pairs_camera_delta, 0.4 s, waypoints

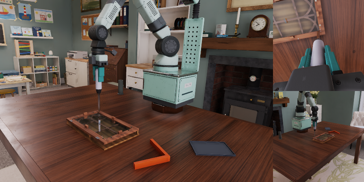R -193 -62 967, -4 97 25, -70 -20 68, 31. Camera 395, 3 -97 -25

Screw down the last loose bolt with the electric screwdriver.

position x=+0 y=+6 z=+1 grip=-31
